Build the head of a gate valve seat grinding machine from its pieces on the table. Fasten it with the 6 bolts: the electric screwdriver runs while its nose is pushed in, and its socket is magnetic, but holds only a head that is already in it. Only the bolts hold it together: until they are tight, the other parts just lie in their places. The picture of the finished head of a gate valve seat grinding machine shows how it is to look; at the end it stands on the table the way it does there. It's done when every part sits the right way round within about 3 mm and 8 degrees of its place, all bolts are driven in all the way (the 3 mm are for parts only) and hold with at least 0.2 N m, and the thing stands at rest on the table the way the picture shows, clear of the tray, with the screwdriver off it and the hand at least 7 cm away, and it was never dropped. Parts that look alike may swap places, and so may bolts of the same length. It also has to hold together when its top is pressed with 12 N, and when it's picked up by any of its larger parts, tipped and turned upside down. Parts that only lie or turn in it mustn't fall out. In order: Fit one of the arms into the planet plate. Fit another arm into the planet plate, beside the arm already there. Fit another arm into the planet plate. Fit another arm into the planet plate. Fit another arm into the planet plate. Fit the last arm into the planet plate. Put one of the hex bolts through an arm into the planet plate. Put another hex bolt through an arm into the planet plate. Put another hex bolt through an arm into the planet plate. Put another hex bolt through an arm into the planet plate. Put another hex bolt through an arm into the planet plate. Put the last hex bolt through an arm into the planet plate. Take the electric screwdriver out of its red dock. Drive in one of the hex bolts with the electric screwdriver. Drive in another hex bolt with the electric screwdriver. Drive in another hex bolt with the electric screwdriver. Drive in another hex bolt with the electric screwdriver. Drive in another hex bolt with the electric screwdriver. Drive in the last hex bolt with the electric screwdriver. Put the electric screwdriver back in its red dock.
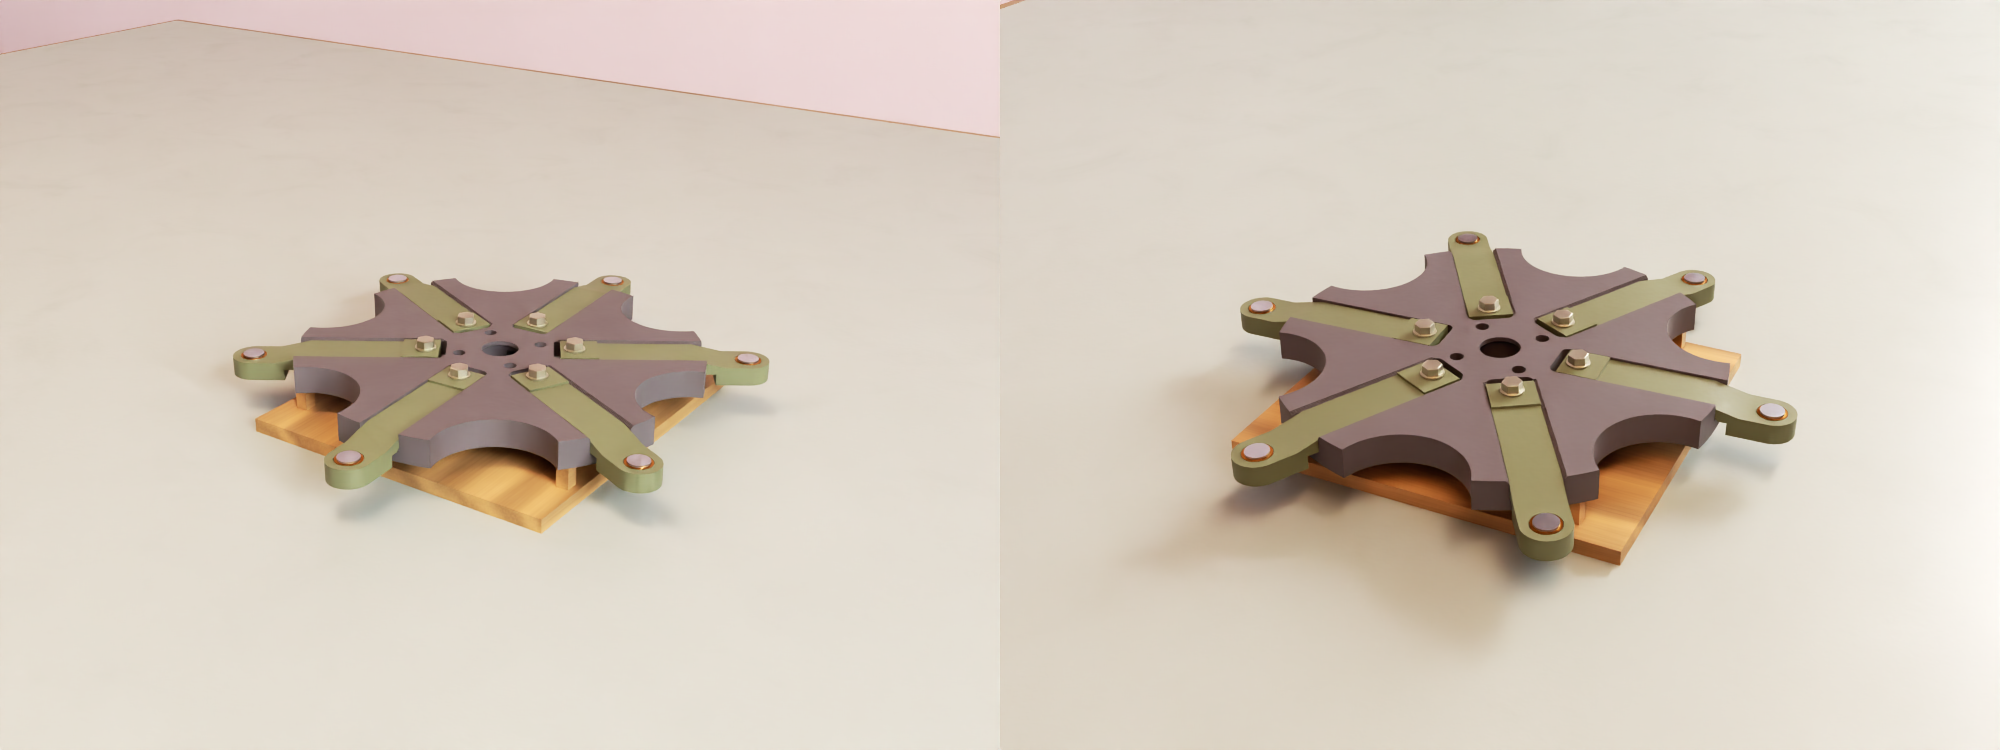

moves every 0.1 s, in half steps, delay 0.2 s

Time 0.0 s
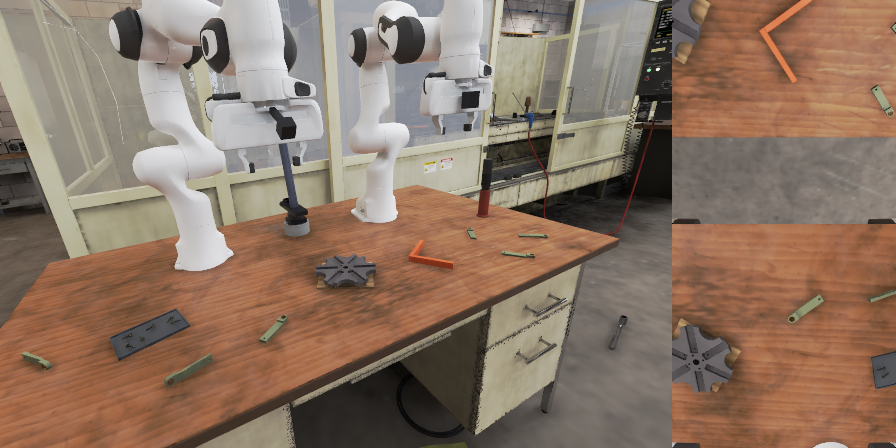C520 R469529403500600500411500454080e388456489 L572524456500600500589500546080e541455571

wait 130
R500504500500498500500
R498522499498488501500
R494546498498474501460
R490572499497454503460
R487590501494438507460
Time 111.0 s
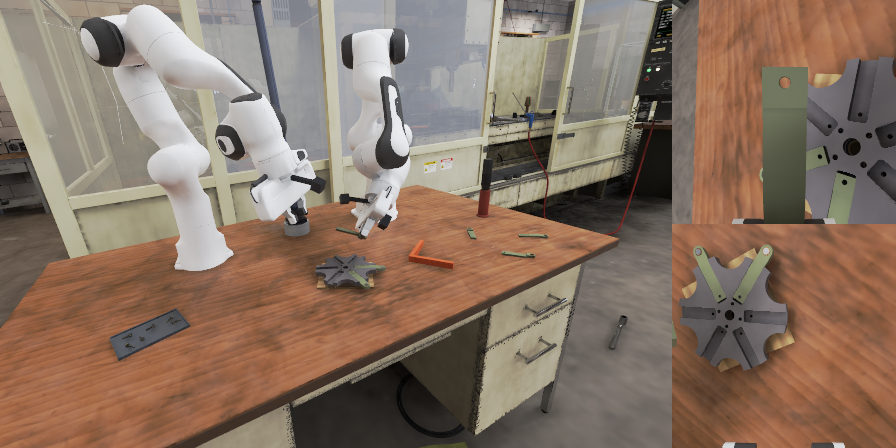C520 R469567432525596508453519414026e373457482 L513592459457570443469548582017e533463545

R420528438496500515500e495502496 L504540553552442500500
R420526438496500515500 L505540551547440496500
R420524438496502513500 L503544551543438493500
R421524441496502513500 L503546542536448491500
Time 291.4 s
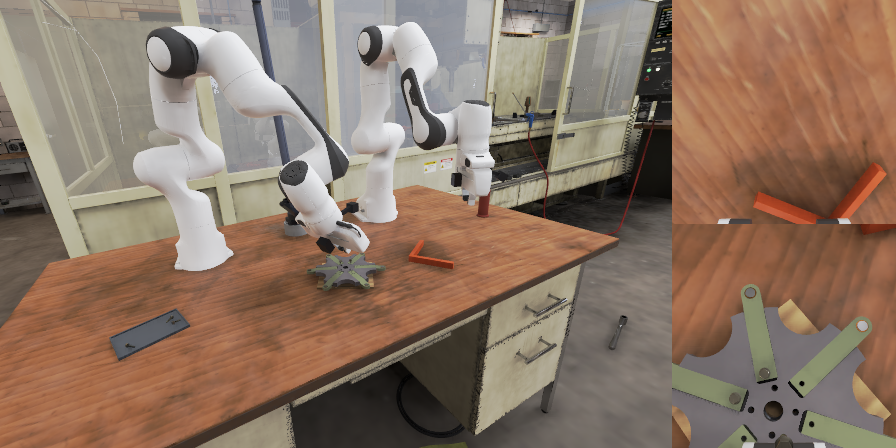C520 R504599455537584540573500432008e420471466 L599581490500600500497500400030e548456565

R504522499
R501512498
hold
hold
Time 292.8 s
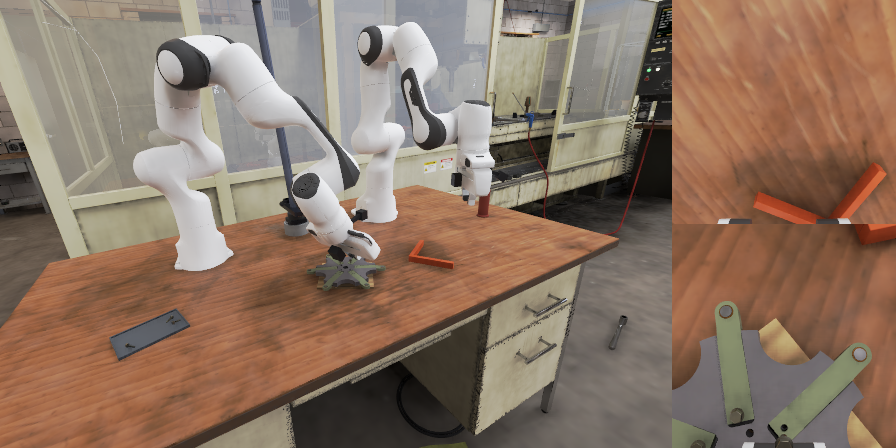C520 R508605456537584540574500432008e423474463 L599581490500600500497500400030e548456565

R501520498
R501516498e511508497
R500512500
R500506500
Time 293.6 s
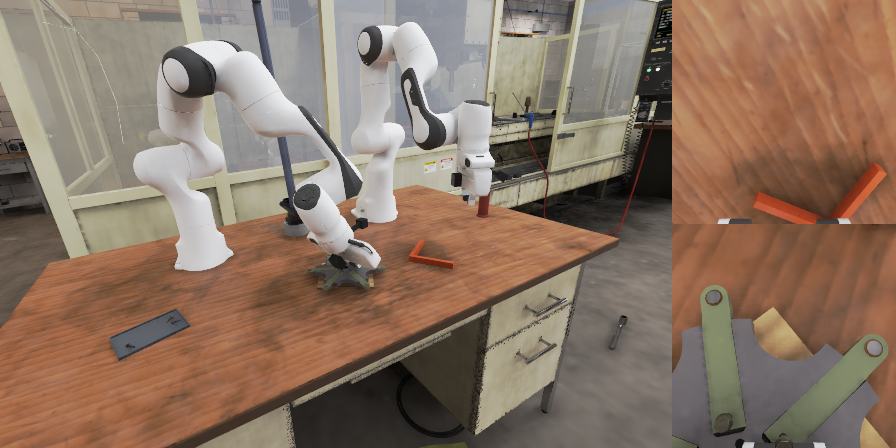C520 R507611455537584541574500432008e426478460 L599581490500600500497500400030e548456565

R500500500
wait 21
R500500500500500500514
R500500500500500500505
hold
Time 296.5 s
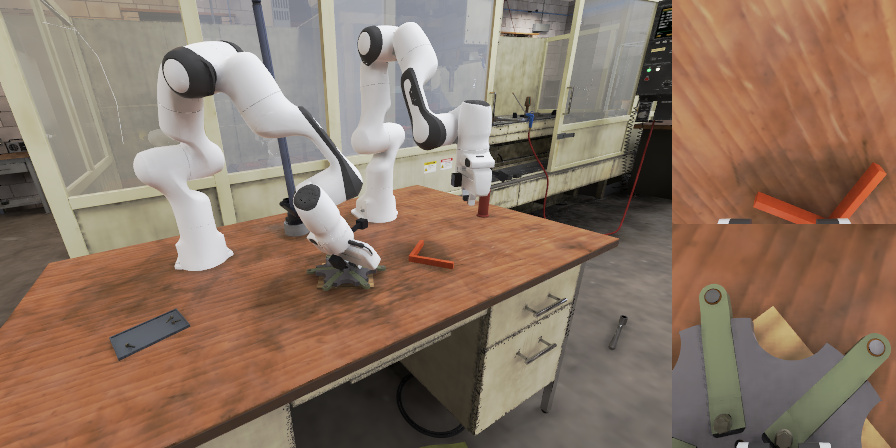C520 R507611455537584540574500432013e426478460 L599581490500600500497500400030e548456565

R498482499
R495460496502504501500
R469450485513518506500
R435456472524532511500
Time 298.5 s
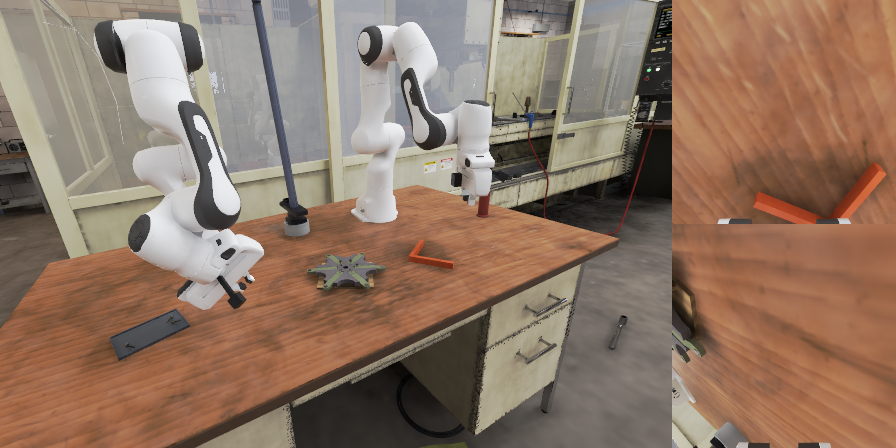C520 R433606424545573552419557489013e396466456 L599581490500600500497500400030e548456565

R407516460535550539500
R405520459533550538500
R405518459530546535500
R411518461526540532500
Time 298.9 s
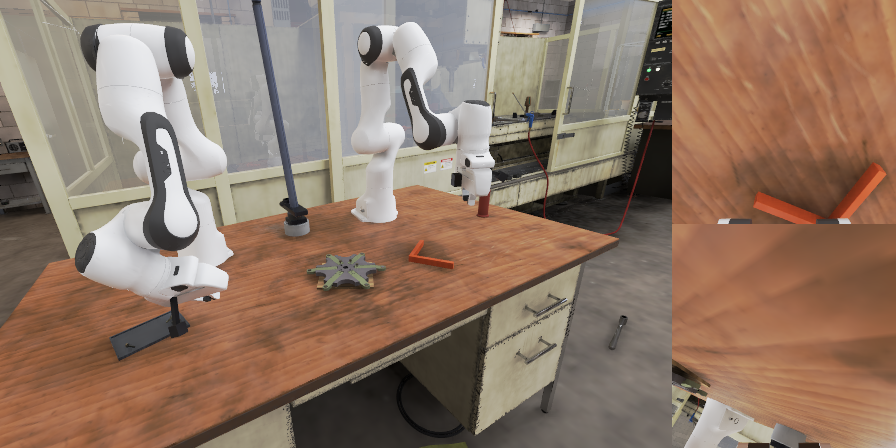C520 R413609415544571554411528536013e393470449 L599581490500600500497500400030e548456565

R427514470520530524500
R448510479514520516500
R464506486508512510500
R477504492505506505500
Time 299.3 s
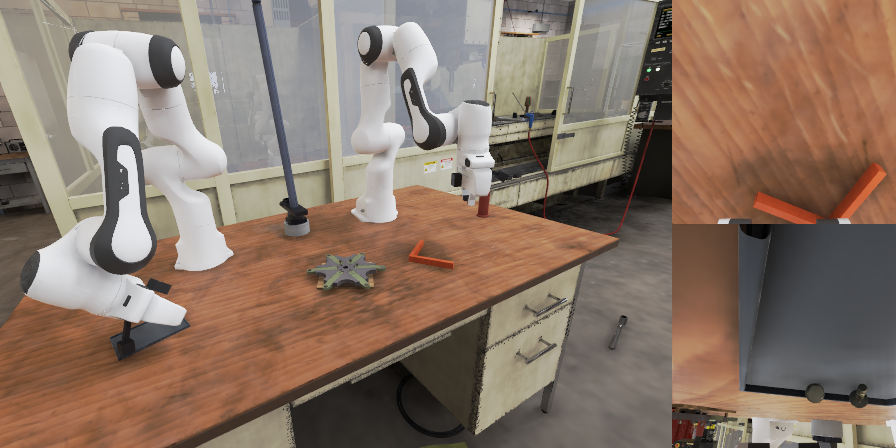C520 R397612408544571555420504560013e390474443 L599581490500600500497500400030e548456565

R491502495
R498502499
hold
hold
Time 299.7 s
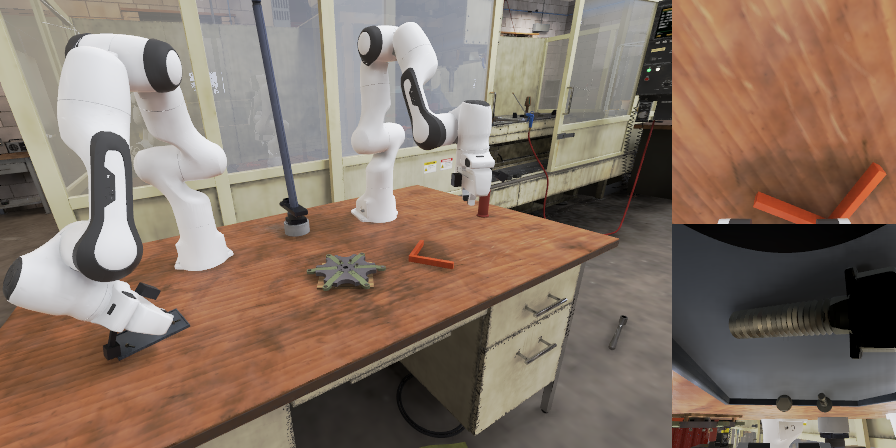C520 R394613407544571555421500562013e390475441 L599581490500600500497500400030e548456565

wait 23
R501502502
R504508507500498500500e513504497
R509512511500494500500
R509512513
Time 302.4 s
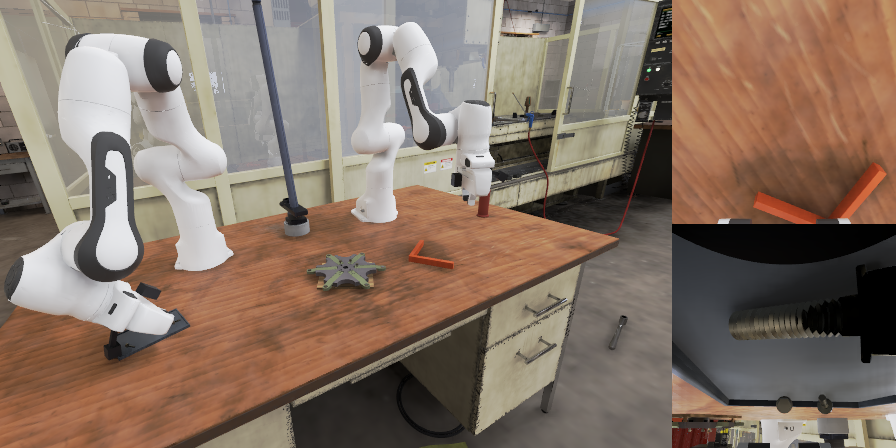C520 R395613408544571556421501561013e391475441 L599581490500600500497500400030e548456565

R506510510499496502500
R503510505
R500510500
R498508499
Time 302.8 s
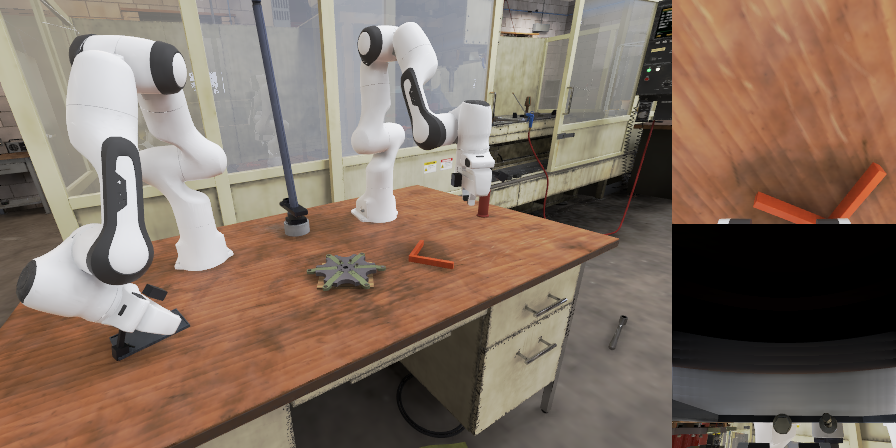C520 R396616410541571557419500559013e392476441 L599581490500600500497500400030e548456565

R500506500
R500504500
R498504499
R499504498
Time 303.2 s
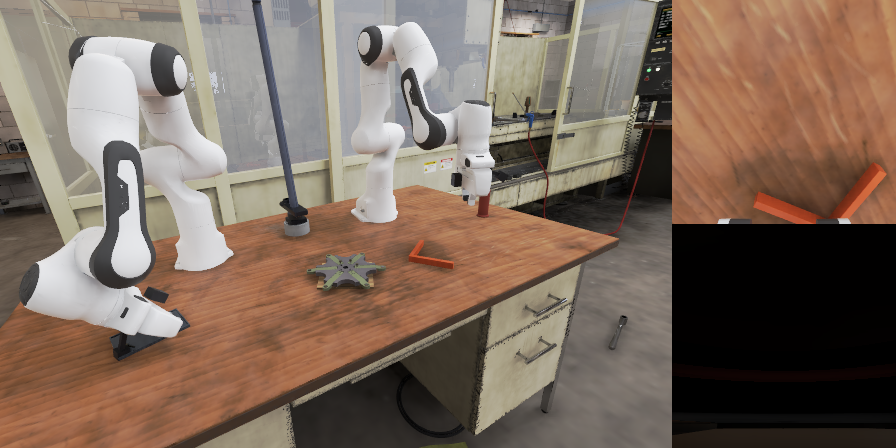C520 R396617410541571557419500559013e393477439 L599581490500600500497500400030e548456565

R500504500
R500504500
R500506500500500500487
hold
hold
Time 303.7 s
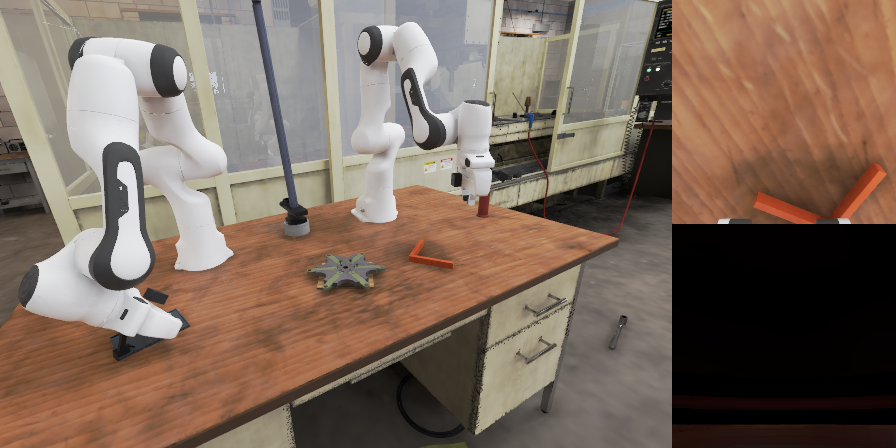C520 R396618410541571557419500559013e393478439 L599581490500600500497500400030e548456565

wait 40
R502504501
R501488502
R503468503499498498500
R526454511489490489500
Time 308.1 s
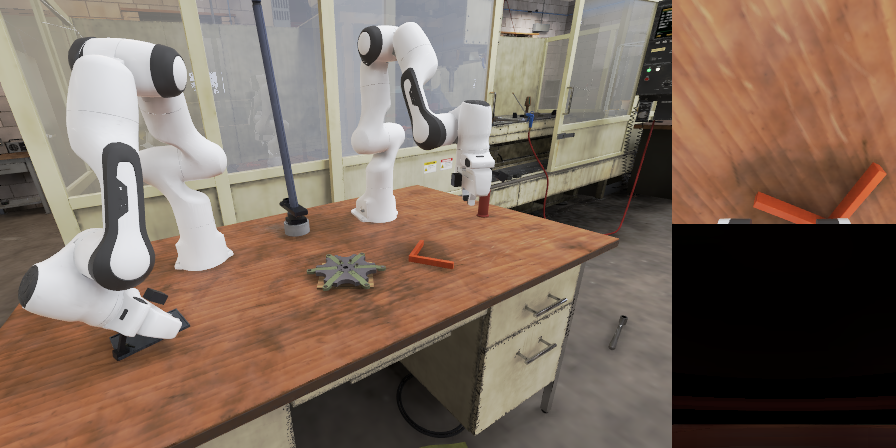C520 R396617410541571557419500559008e392477440 L599581490500600500497500400030e548456565

R560454525479478480500
R581460537471470476500
R588468541466464472500
R590474542461460468500
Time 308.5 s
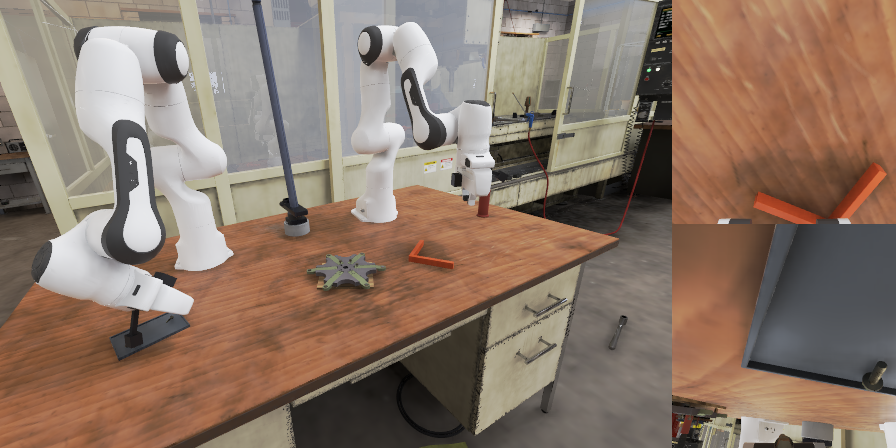C520 R406608415543573553413518545008e392468451 L599581490500600500497500400030e548456565

R590480543457458467500
R589482545455456467500
R587486545455454469500
R584486540454452471500
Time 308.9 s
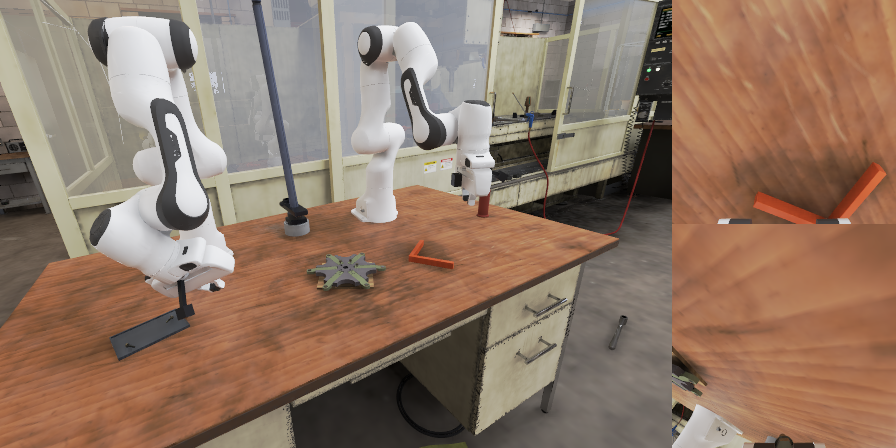C520 R426603424546578543413549506008e393462464 L599581490500600500497500400030e548456565

R583488537454452471500
R583486537452452472500
R584486542451450474500
R583488544450450478500
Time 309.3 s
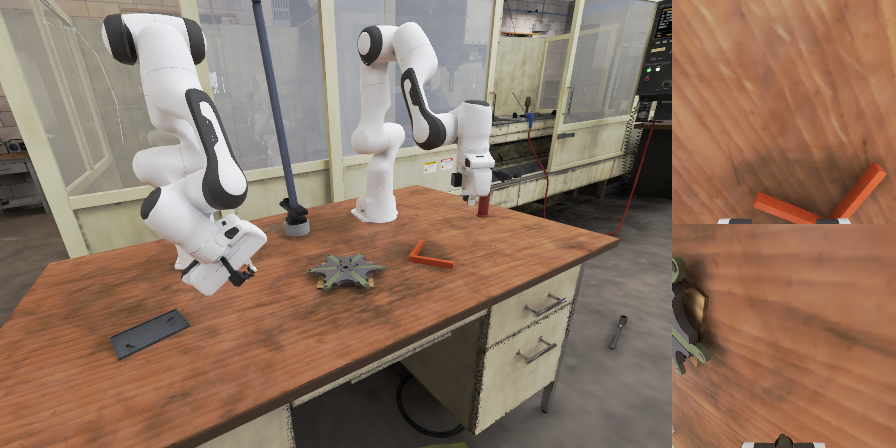C520 R444600433549581532432559457008e396459473 L599581490500600500497500400030e548456565

R583492544452450478500
R587494545451450480500
R592496544451450482500
R594496545452452485500
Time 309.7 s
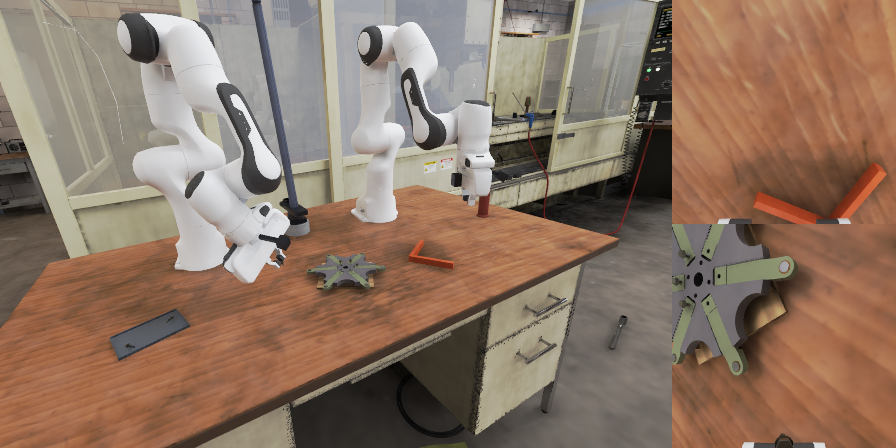C520 R462598442552583521465543417008e401459478 L599581490500600500497500400030e548456565

R592500544456456488500
R588504543461460489500
R582512539467466491500
R561520527475476493500
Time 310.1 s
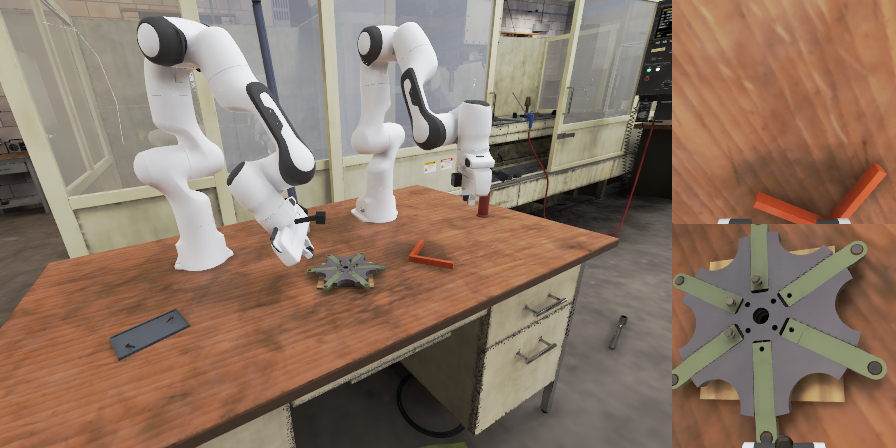C520 R482598452554583511500513401008e410462478 L599581490500600500497500400030e548456565

R535526516487486496500
R513524504494494498500
R504518501
R500508500
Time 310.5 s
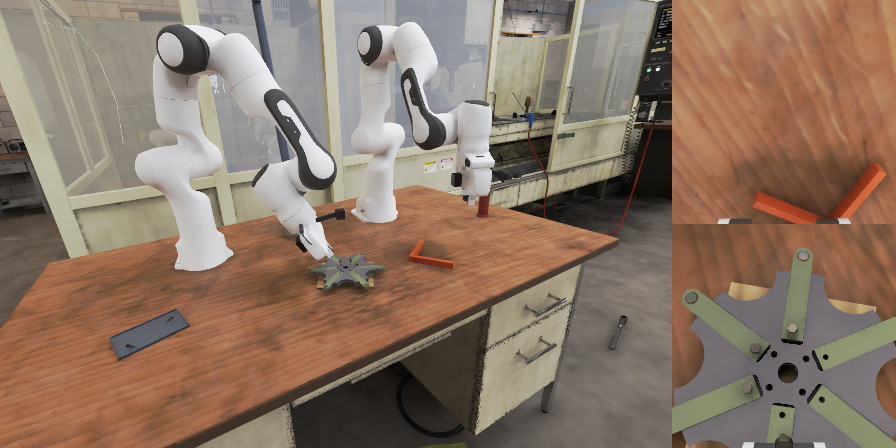C520 R491603456555583507512500401008e419467475 L599581490500600500497500400030e548456565

hold
R500500500
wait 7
R502508501
R504518501
R504524501
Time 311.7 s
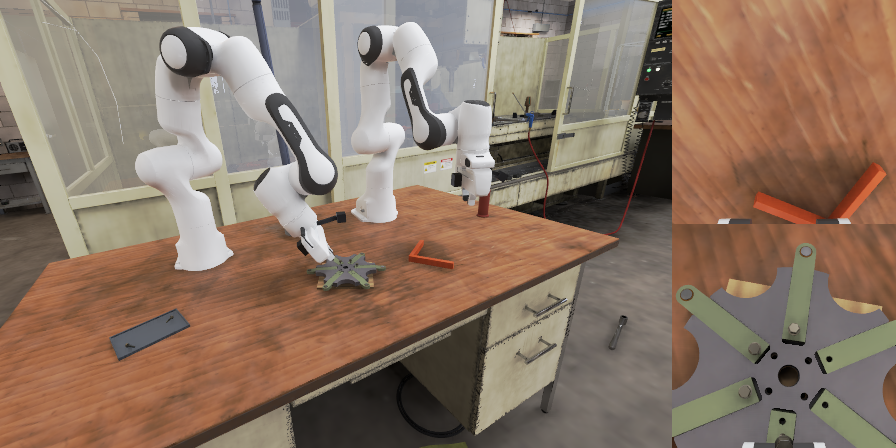C520 R491604456556583507512500401008e420468475 L599581490500600500497500400030e548456565

R504522501
R502518501
R502512501
R502508499
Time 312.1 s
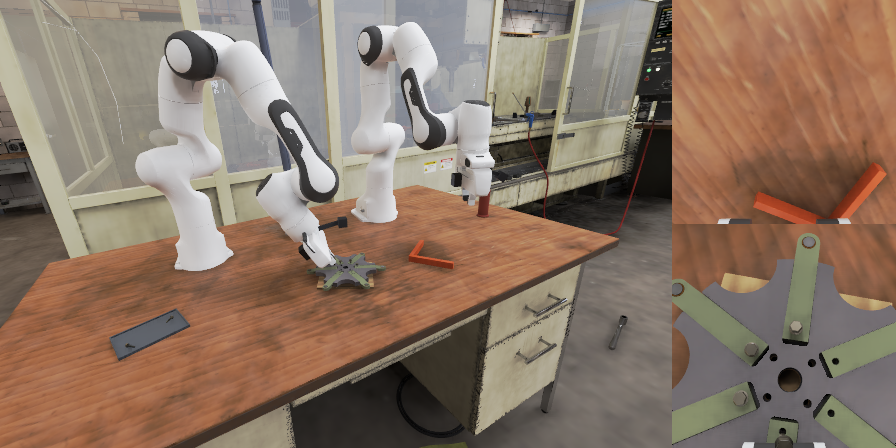C520 R492609456556583507512500401008e424470473 L599581490500600500497500400030e548456565

R502508499
R500506500
hold
hold
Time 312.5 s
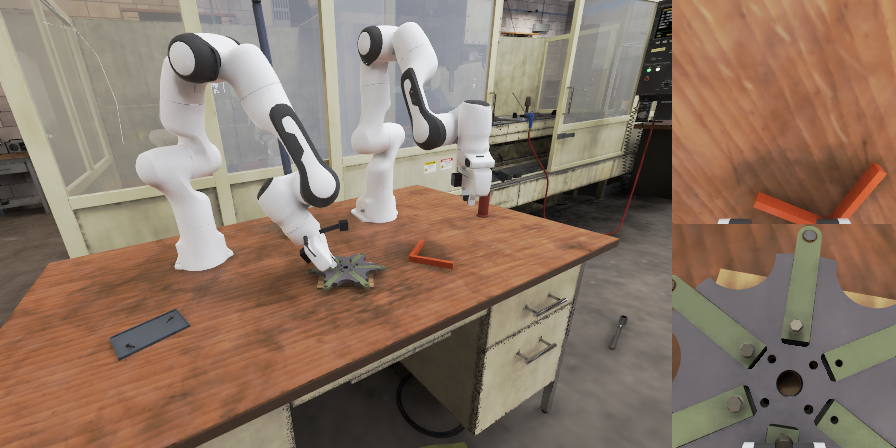C520 R492610456556583507512500401008e425471473 L599581490500600500497500400030e548456565

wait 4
R498504501
hold
R496504501
hold
hold
R500504500
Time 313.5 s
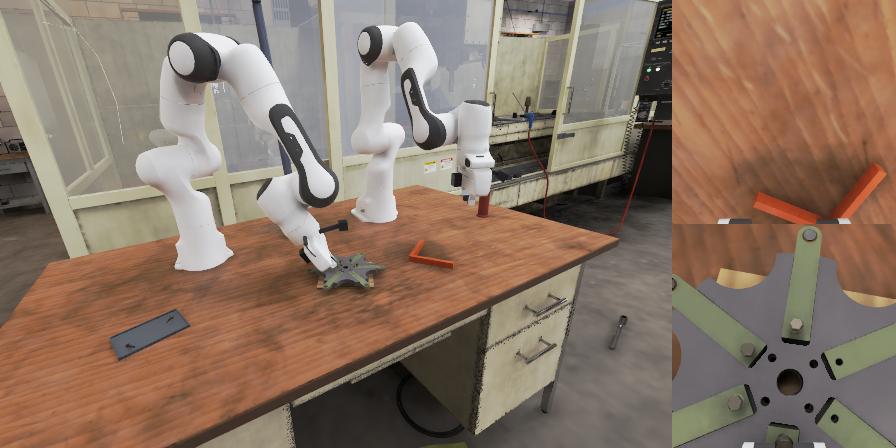C520 R492610456556583507512500401008e425471473 L599581490500600500497500400030e548456565

hold
R501506502
hold
R499506502
R499508502500498500500
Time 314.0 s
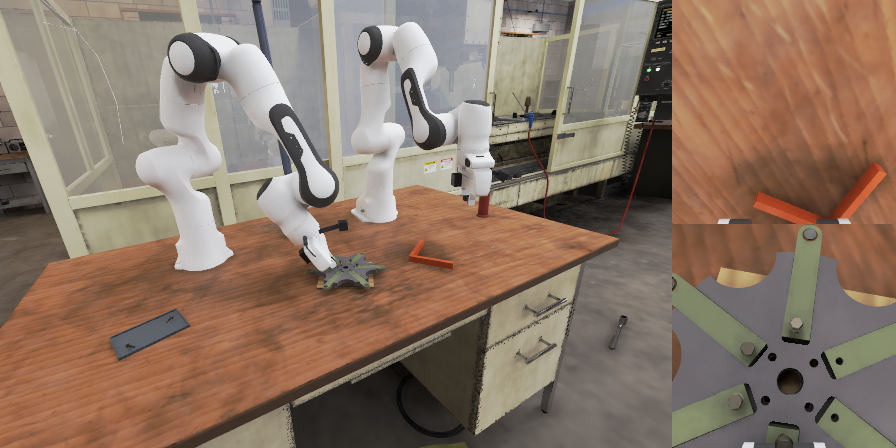C520 R492610456556583507512500401008e425471473 L599581490500600500497500400030e548456565

hold
R498508499
hold
hold
